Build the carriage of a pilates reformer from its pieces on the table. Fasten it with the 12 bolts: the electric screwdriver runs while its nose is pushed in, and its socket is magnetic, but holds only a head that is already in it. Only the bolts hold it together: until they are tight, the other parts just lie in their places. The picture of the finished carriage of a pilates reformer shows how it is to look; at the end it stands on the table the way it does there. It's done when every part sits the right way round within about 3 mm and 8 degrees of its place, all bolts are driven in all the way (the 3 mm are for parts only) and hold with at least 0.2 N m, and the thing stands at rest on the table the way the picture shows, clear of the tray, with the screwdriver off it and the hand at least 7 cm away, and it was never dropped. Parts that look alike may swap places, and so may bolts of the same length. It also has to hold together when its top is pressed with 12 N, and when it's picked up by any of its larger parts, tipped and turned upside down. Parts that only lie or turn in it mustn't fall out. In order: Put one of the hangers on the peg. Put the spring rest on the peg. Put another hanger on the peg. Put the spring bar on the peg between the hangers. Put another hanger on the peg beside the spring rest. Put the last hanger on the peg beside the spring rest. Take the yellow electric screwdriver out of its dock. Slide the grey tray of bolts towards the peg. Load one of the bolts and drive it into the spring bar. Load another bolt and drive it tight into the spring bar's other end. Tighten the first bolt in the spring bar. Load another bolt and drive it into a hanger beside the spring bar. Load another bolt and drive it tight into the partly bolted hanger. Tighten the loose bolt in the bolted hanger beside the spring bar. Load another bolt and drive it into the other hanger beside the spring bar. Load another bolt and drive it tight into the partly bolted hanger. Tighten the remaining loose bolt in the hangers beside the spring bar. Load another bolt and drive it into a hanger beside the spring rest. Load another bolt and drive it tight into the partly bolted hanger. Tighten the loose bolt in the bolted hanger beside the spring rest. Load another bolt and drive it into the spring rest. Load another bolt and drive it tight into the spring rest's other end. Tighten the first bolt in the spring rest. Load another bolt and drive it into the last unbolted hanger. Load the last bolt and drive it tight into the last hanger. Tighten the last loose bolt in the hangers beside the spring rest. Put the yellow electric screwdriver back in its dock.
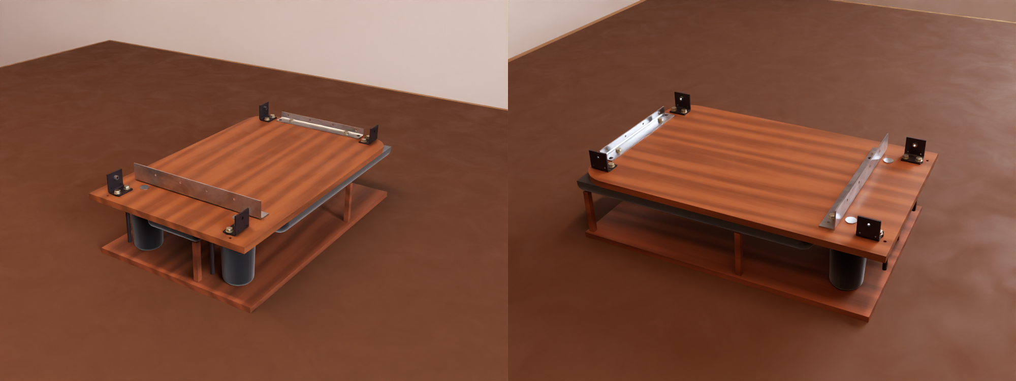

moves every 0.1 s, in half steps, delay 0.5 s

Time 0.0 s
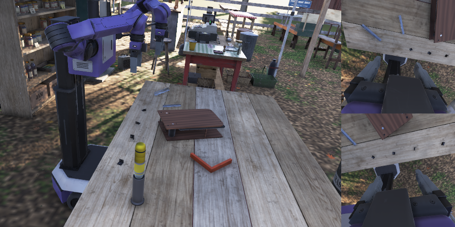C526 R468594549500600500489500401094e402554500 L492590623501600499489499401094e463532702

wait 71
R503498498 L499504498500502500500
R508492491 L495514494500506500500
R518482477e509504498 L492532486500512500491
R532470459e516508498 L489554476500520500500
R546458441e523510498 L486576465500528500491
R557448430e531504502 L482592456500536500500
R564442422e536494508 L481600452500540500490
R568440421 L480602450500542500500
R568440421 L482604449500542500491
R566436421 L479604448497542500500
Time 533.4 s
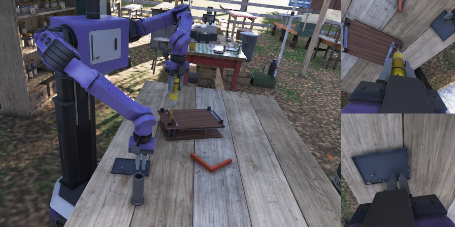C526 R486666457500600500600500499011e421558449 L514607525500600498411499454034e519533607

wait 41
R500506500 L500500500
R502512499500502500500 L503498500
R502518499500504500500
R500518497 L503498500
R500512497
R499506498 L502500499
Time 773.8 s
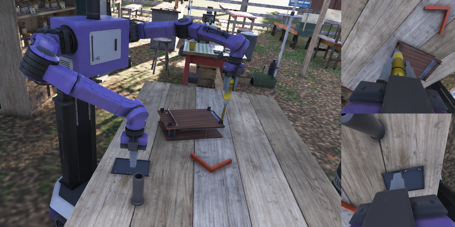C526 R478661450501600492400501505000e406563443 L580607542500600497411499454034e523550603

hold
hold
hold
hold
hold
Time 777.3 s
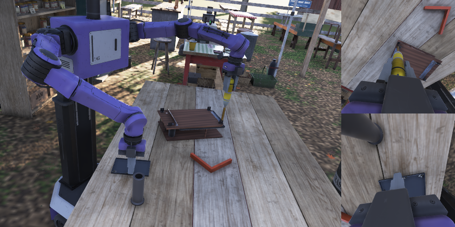C526 R477665448500599489400500504000e407565443 L580607542500600497411499454034e523550603

hold
hold
hold
hold
hold
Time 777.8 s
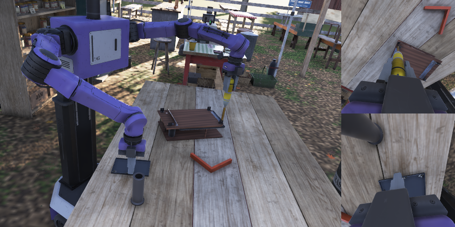C526 R477665448500599489400500504000e407565443 L580607542500600497411499454034e523550603

hold
hold
hold
hold
hold
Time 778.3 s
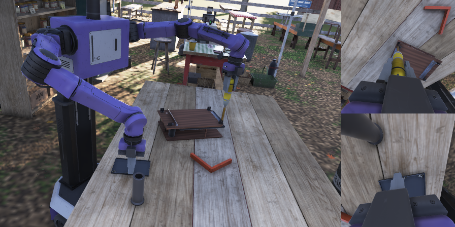C526 R477665448500599489400500504000e407565443 L580607542500600497411499454034e523550603

hold
hold
hold
hold
hold
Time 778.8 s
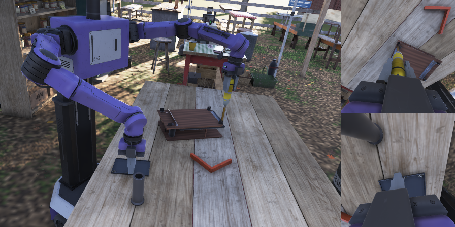C526 R477665448500599489400500504000e407565443 L580607542500600497411499454034e523550603

hold
R500502500 L498498501
R500508500 L500498503
R499514498 L498498504
R499516498 L499500506
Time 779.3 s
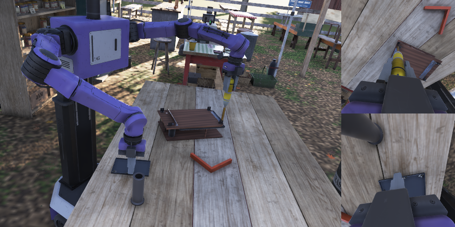C526 R477665448500599489400500504000e407565443 L580607542500600497411499454034e523550603

R499512498
R500506500 L500502503
L498502501
hold
hold
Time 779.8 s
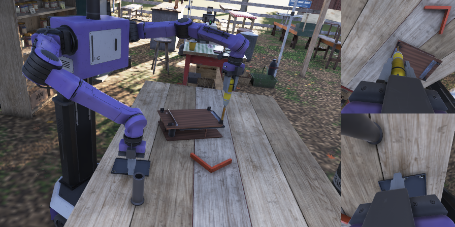C526 R477667448500599489400500504000e408566444 L580607542500600497411499454034e523550604

hold
hold
hold
hold
hold
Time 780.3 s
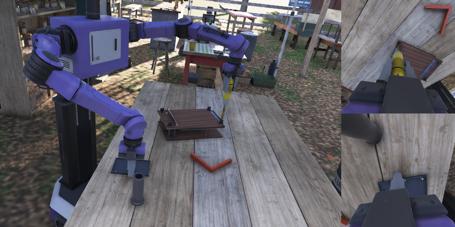C526 R477668448500599489400500504000e408567444 L580608543500600497411499454034e523550604

hold
hold
hold
hold
hold
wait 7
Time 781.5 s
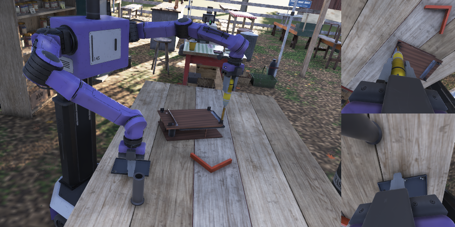C526 R477668448500599489400500504000e408567444 L580608543500600497411499454034e523550604

hold
hold
hold
hold
hold
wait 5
